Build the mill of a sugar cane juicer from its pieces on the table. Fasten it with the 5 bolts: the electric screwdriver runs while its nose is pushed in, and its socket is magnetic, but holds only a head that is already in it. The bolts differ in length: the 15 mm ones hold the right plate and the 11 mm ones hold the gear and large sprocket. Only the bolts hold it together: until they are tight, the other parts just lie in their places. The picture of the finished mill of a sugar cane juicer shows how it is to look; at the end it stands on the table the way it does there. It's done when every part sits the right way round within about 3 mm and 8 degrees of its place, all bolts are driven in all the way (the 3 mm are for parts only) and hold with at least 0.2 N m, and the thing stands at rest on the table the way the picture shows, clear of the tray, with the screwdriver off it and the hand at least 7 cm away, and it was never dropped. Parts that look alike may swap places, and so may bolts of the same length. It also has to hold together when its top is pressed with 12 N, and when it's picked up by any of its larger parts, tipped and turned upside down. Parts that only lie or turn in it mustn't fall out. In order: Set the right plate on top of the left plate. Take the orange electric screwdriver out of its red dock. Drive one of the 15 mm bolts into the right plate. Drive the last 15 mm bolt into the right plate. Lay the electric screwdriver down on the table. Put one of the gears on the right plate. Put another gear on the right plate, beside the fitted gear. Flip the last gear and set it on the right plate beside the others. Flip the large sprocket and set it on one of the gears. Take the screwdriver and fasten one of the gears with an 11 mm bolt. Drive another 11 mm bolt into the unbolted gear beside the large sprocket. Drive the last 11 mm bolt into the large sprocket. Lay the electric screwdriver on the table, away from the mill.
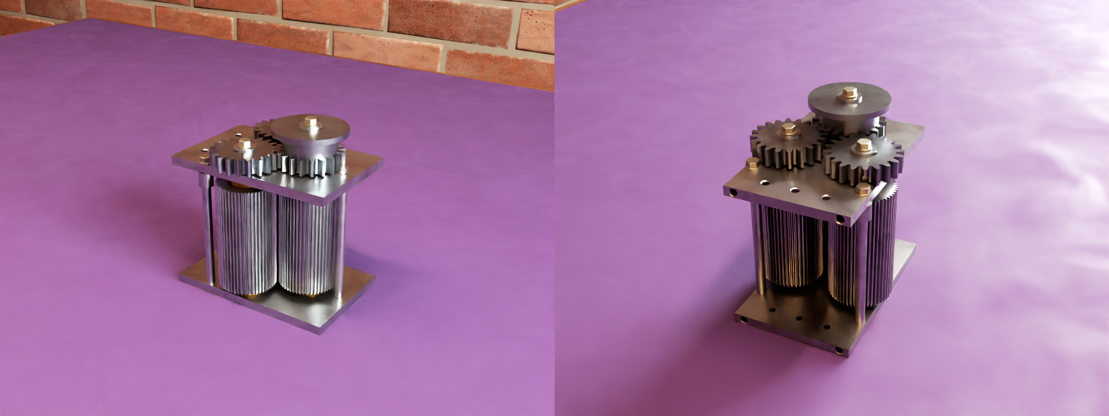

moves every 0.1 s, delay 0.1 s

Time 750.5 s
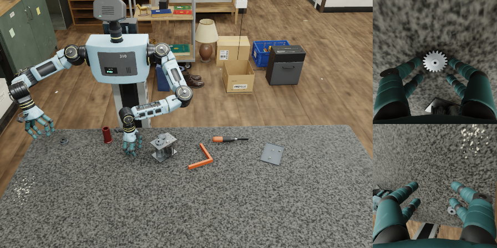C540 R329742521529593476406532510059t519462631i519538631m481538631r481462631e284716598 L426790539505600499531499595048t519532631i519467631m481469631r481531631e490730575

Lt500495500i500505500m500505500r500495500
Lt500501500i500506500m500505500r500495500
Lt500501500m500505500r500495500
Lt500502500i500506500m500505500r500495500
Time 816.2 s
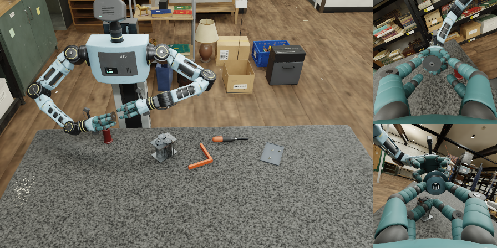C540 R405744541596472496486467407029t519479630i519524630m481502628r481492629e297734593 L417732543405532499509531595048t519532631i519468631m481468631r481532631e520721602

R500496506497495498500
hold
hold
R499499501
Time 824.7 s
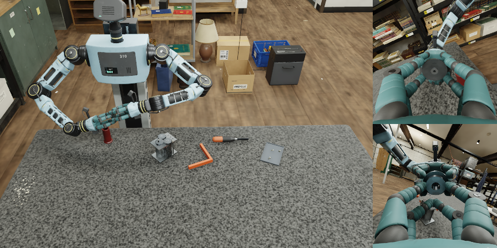C540 R405743542595470502490464407029t519479630i519524630m481502628r481492629e298734592 L406735543404529500509530595033t519523631i519475631m481475631r481523631e515727596

Ri499464482 Lt500474489i500538481m500538481r500464481
Ri499464482 Lt499476490i500536482r500465482
Ri499464482
Ri499464482 Lm500535482
Ri499464482
Ri499464482
Ri499464482
Ri499464482
Ri499464482
Ri499464482
Ri499464482
Ri499464482
Ri499464482
Ri499464482 Lr501465482
Ri499464482 Lr501465482
Ri499464482 Lr501465482
Ri499464482 Lt498478491r501465482
Ri499464482 Lr501465482
Ri499464482 Lr501465482
Ri499464482 Li501535483r501465482
Ri499464482 Li501535482m501536481r501466482
Ri499464482 Li501535482m501536481r501466482
Ri499464482 Li501535482m501536481r501465482
Ri499464482 Li501535482m501536481r501465482
Ri499464482 Li501535482m501536481r501465482
Ri499464482 Li501535482m501536481r501465482
Ri499464482 Li501535482m501536481r501465482
Ri499464482 Li501535482m501536481r501465482
Ri499464482 Li501535482m501536481r501465482
Ri499464482 Li501535482m501536481r501465482
Ri499464482 Li501535482m501536481r501465482
Ri499464482 Li501535482m501536481r501465482
Ri499464482 Li501535482m501536481r501465482
Ri499464482 Li501535482m501536481r501465482
Ri499464482 Li501535482m501536481r501465482
Ri499464482 Li501535482m501536481r501465482
Ri499464482 Li501535482m501536481r501465482
Ri499464482 Li501535482m501536481r501465482
Ri499464482 Li502535482m501536481r502465482
Ri499464482 Li502535482m502536481r502465482
Ri499464482 Li502535482m502536481r502465482
Ri499464482 Li502535482m502536481r502465482
Ri499464482 Li502535482m502536481r502465482
Ri499464482 Li502535482m502536481r502465482
Ri499464482 Li502535482m502536481r502465482
Ri499464482 Li502535482m502536480r502465481
Ri499464482 Li502535482m502536480r502465481
Ri499464482 Li502535482m502536480r502465481
Ri499464482 Li502535482m502536481r502465482
Ri499464482 Li502535482m502536481r502465482
Ri499464482 Li502535482m502536481r502465482
Ri499464482 Li502535482m502536480r502465481
Ri499464482 Li502535482m502536480r502465481
Ri499464482 Li502535482m502536480r502465481
Ri499464482 Li502535482m502536480r502465481
Ri499464482 Li502535482m502536480r502465481
Ri499464482 Li502535482m502536480r502465481
Ri499464482 Li502535482m502536480r502465481
Ri499464482 Li502535482m502536480r502465481
Ri499464482 Li502535482m502536480r502465481
Ri499464482 Li502535482m502536480r502465481
Ri499464482 Li502535482m502536480r502465481
Ri499464482 Li502535482m502536480r502465481
Ri499464482 Li502535482m502536480r502465481
Ri499464482 Li502535482m502536480r502465481
Ri499464482 Li502535482m502536480r502465481
Ri499464482 Li502535482m502536480r502465481
Ri499464482 Li502535482m502536480r502465481
Ri499464482 Li503535482m502536480r503465481
Ri499464482 Li503535482m503536480r503465481
Rt500513496i500480494m500485491r500516492 Li503535482m503536480r503465481
Rt500501500i500501500m500501500r500501500 Li503535482m503536480r503465481
Rt500498500i500502500m500502500r500498500 Li503535482m503536480r503465481
Rt500496500i500504500m500504500r500496500 Lt498479492i503535482m503536481r503465482
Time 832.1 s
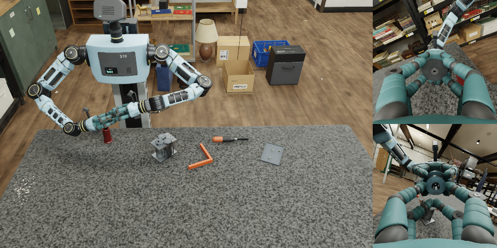C540 R405743542595470502490464407030t519479630i519525631m481502629r481491629e298734592 L406735543404529500509530595028t520521630i519477630m481477630r481522630e515727596

Rt500489500i500510500m500516501r500483501 Li503535482m503536481r503465482
Rt500484500i500515500m500526502r500480501 Li503535482m503536480r503465481
Rt500491500i500510500m500524501r500482501 Li503535482m503536480r503465481
Rt500499500i500502500m500517500 Li503535482m503536480r503465481
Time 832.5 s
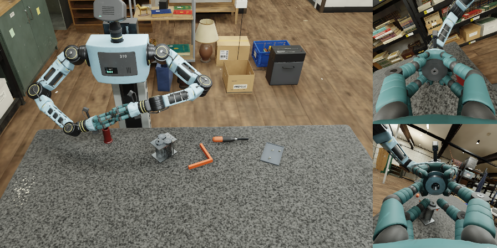C540 R405743542595470502490464407049t519468631i519534631m481516630r481479630e298734592 L406735543404529500509530595028t519521630i519477630m481477630r481522630e515727596

Ri500495500m500508500r500494500 Li503535482m503536480r503465481
Li503535482m503536480r503465481
Li503535482m503536480r503465481
Rm500501500 Li503535482m503536480r503465481
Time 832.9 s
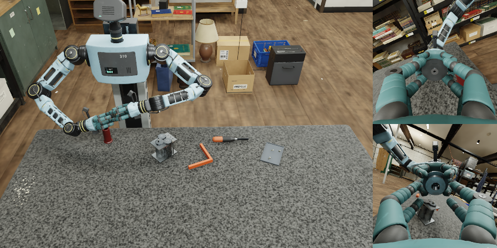C540 R405743542595470502490464407052t519467631i519535631m481532631r481468631e298734592 L406735543404529500509530595028t519522630i519477630m481477630r481522630e515727596

R498500501t500499500i500500501m500502500r500499500 Li503535482m503536480r503465481
R495501501 Li503535482m503536480r503465481
R489503501i500501500m500502500r500498500 Li503535482m503536480r503465481
R482505500 Li503535482m503536480r503465481
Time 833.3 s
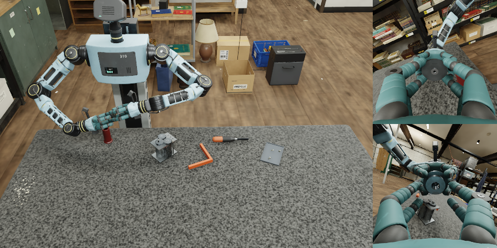C540 R404743542595470502490464407051t519466631i519534631m481533631r481467631e298734592 L406735543404529500509530595028t519522630i519477630m481477630r481522630e515727596

R473508500t500499500i500502499m500502500 Li503535482m503536480r503465481
R463509500i500501500 Li503535482m503536480r503465481
R454507498500503499500t500498500i500502500m500502500r500498500 L500499501500501500500i503535482m503536480r503465481
R447501493500508499500 L500500501i503535482m503536480r503465481
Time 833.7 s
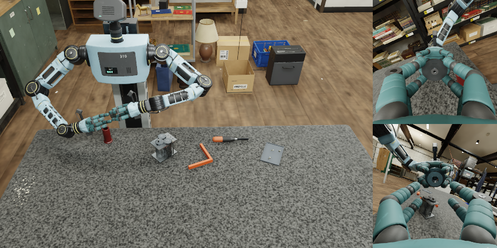C540 R394746542595470502490464407053t519465631i519535631m481535631r481466631e294732595 L406735543404529500509530595028t519522630i519477630m481477630r481522630e515727596

R444494488500513498500t500498500m500502500r500498500 L500500500498503498500i503535482m503536480r503465481
R445487484500516498500i500501500 L499501501497504495500i503535482m503536480r503465481
R446484480500517498500t500498500i500502500m500502500r500498500 L499501500495506492500i503535482m503536480r503465481
R447484477500516498500 L499502499493508490500i503535482m503536480r503465481
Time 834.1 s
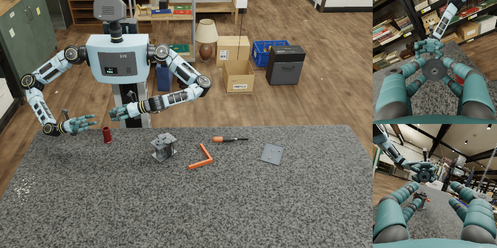C540 R376744537594469488476465410056t519463631i519536631m481536631r481464630e287727602 L406736543405532503514531594028t519522630i519477630m481477630r481522630e514727595

R446484476500516499500 L501503498491509488500i503535482m503536480r503465481
R445484477500515499500 L502504498490510487500i503535482m503536480r503465481
R444483479500514500500 L505504497489511486500i503535482m503536480r503465481
R443484482500513501500 L508505497488511485500i503535482m503536480r503465481
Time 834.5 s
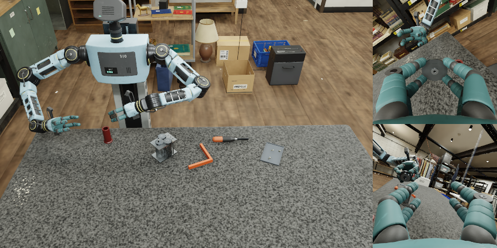C540 R355738527590468469458465416059t519462631i519537631m481537631r481463630e281718609 L407738542412547510530539587028t519522630i519477630m481478630r481522630e511724589

R445485483500512501500 L511505496488511485500i503535482m503536480r503465481
R449487485499510501500 L514505495488511485500i503535482m503536480r503465481
R457488487499508501500 L516505494489511485500i503535482m503536480r503465481
R465489489499507501500 L517505493489511485500i503535482m503536480r503465481
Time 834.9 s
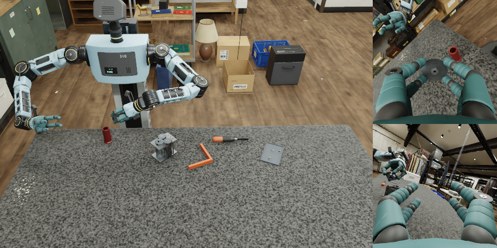C540 R338734522586469459450464421059t519462631i519537631m481537631r481463630e279713612 L410740540422562513546543577028t519522630i519477630m481478630r481522630e510722585

R473491491 L519505493489511485500i503535482m503536480r503465481
R481493494500504500500 L521505493489511485500i503535482m503536480r503465481
R489495497 L524505493489511484500i503535482m503536480r503465481e498485492
R496497500 L526506493489511484500i503535482m503536480r503465481
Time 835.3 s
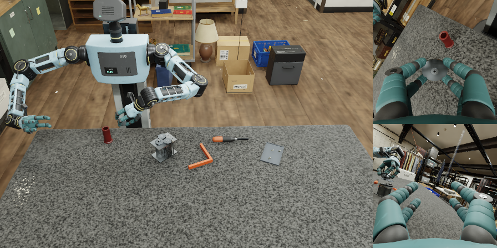C540 R329732518584470455446464424059t519462631i519537631m481537631r481463630e278711613 L417742538436576513563542565028t519522630i519477630m481478630r481522630e508718582

L528506493489511484500i503535482m503536480r503465481
L529506493490511484500i504535482m503536480r503465481
L531506493490511483500i504535482m503536480r503465481
L532505493491511483500i504535482m503536480r504465481
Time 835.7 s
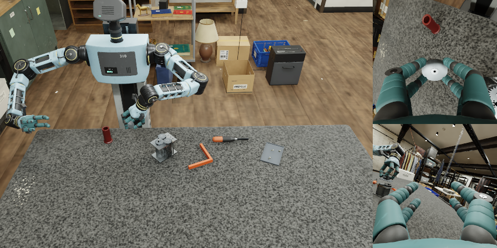C540 R328731518583470454445464425059t519462631i519537631m481537631r481463630e278711613 L427745535453588510578536551028t519522630i519477630m481478630r481522630e509714581

L535504493491511483500i504535482m503536480r504465481
L536505494492511482500i504535482m504536480r504465481
L539506494492511482500i504535482m504536480r504465481
L542507494492511482500i504535482m504536480r504465481
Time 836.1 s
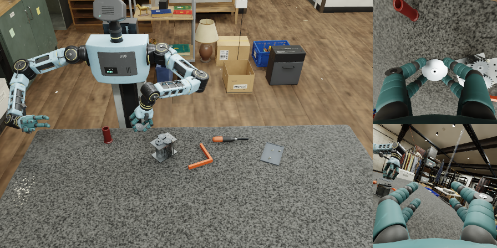C540 R328731518583470454445464425059t519462631i519537631m481537631r481463630e278711613 L439747532473596506590524536028t519522630i519477630m481478630r481522630e510710581

L544508494493511482500i504535482m504536480r504465481
L544510494494510483500i504535482m504536480r504465481
L538513495495508486500i504535482m504536480r504465481
L529517497496506489500i504535482m504536480r504465481
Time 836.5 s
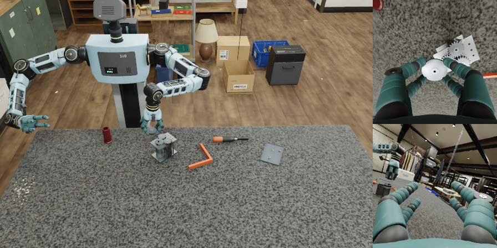C540 R328731518583470454445464425059t519462631i519537631m481537631r481463630e278711613 L456751529495600500597505522028t519522630i519477630m481478630r481522630e513708584

L518519499498504493500i504535482m504536480r504465481e504500505
L510518501499502496500i504535482m504536480r504465481
L504514501i504535482m504536480r504465481
L502510501i504535482m504536480r504465481
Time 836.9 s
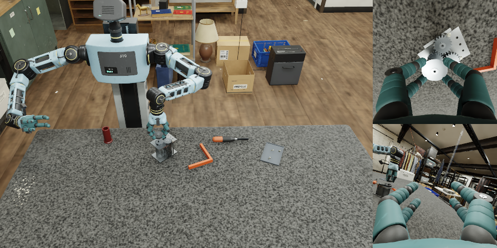C540 R328731518583470454445464425059t519462631i519537631m481537631r481463630e278711613 L460756528501600498598500519028t519522630i519477630m481478630r481522630e514708585

L501506501i504535482m504536480r504465481
Li504535482m504536480r504465481
Li504535482m504536480r504465481
Li504535482m504536480r504465481
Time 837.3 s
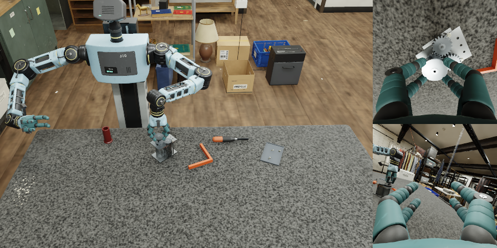C540 R328731518583470454445464425059t519462631i519537631m481537631r481463630e278711613 L460759528501600498598500519028t519522630i519477630m481478630r481522630e514709585

Li504535482m504536480r504465481
Li504535482m504536480r504465481
Li504535482m504536480r504465481
Li504535482m504536480r504465481
Li504535482m504536480r504465481
Li504535482m504536480r504465481
Li504535482m504536480r504465481
Li504535482m504536480r504465481
Li504535482m504536480r504465481
Lt498479492i504535482m504536480r504465481
Li504535482m504536480r504465481
Li504535482m504536480r504465481
Li504535482m504536480r504465481
Li504535482m504536480r504465481
Li504535482m504536480r504465481
Li504535482m504536480r504465481
Li504535482m504536480r504465481
Li504535482m504536480r504465481
Li504535482m504536480r504465481
Li504535482m504536480r504465481
Li504535482m504536480r504465481
Li504535482m504536480r504465481
Li504535482m504536480r504465481
Li504535482m504536480r504465481
Li505535482m504536480r504465481
Li505535482m504536480r504465481
Li505535482m504536480r504465481
Li505535482m504536480r505465481
Li505535482m504536480r505465481
Li505535482m504536480r505465481
Li505535482m504536480r505465481
Li505535482m505536480r505465481
Li505535482m505536480r505465481
Li505535482m505536480r505465481
Li505535482m505536480r505465481
Li505535482m505536480r505465481
Li505535482m505536480r505465481
Li505535482m505536480r505465481
Li505535482m505536480r505465481
Li505535482m505536480r505465481
Li505535482m505536480r505465481
Li505535482m505536480r505465481
Li505535482m505536480r505465481
Li505535482m505536480r505465481
Li505535482m505536480r505465481
Li505535482m505536480r505465481
Li505535482m505536479r505465480
Li505535482m505536479r505465480
Li505535482m505536480r505465481
Li505535482m505536480r505465481
Li505535482m505536480r505465481
Li505535482m505536480r505465481
Li505535482m505536480r505465481
Li505535482m505536480r505465481
Li505535482m505536480r505465481
Li505535482m505536480r505465481
Li505535482m505536480r505465481
Li505535482m505536480r505465481
Li505535482m505536480r505465481
Li505535482m505536480r505465481
Li505535482m505536480r505465481
Li505535482m505536480r505465481
Li505535482m505536480r505465481
Li505535482m505536480r505465481
Li505535482m505536480r505465481
Li505535482m505536480r505465481
Li505535482m505536480r505465481
Li505535482m505536480r505465481
Lt498478492i505535482m505536480r505465481
Li505535482m505536480r505465481
Li506535482m505536480r505465481
Li506535482m505536480r505465481
Li506535482m505536480r505465481
Li506535482m505536480r505465481
Li506535482m505536480r505465481
Li506535482m505536480r506465481
Li506535482m505536480r506465481
Li506535482m505536480r506465480
Li506535482m505536480r506465480
Li506535482m506536480r506465481
Li506535482m506536480r506465481
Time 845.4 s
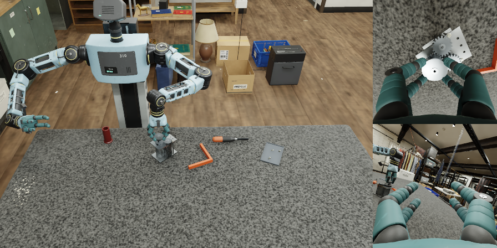C540 R328731518583470454445464425059t519462631i519537631m481537631r481463630e278711613 L460759528501600498598500519028t519522631i519478630m481478630r481522630e514709585

Li506535482m506536480r506465480
Li506535482m506536480r506465480
Li506535482m506536480r506465480
Li506535482m506536480r506465480
Li506535482m506536480r506465480
Li506535482m506536480r506465480
Li506535482m506536480r506465480
Li506535482m506536480r506465480
Li506535482m506536480r506465480
Li506535482m506536480r506465480
Li506535482m506536480r506465480
Li506535482m506536480r506465480
Lt498478491i506535482m506536480r506465480
Li506535482m506536480r506465480
Li506535482m506536480r506465480
Li506535482m506536480r506465480
Li506535482m506536480r506465480
Li506535482m506536480r506465480
Li506535482m506536480r506465480
Li506535482m506536480r506465480
Li506535482m506536480r506465480
Li506535482m506536480r506465480
Li506535482m506536480r506465480
Li506535482m506536480r506465480
Li506535482m506536480r506465480
Li506535482m506536480r506465480
Li506535482m506536480r506465480
Li506535482m506536480r506465480
Li506535482m506536480r506465480
Li506535482m506536480r506465480
Li506535482m506536480r506465480
Li506535482m506536480r506465480
Li506535482m506536480r506465480
Li506535482m506536480r506465480
Li506535482m506536480r506465480
Li506535482m506536480r506465480
Li506535482m506536480r506465480
Li506535482m506536480r506465480
Li506535482m506536480r506465480
Li506535482m506536480r506465480
Li506535482m506536480r506465480
Li507535482m506536480r506465480
Li507535482m506536480r506465480
Li507535482m506536480r506465480
Li507535482m506536480r506465480
Li507535482m506536480r506465480
Li507535482m506536480r506465480
Li507535482m506536480r506465480
Li507535482m506536480r506465480
Li507535482m506536480r506465480
Li507535482m506536480r506465480
Li507535482m506536480r506465480
L501500501i507535482m506536480r507465480
L501501501i507535482m506536480r507465480
L501502501i507535482m506536480r507465480
L501502501i507535482m506536480r507465480
Li507535482m506536480r507465480
Li507535482m506536480r507465480
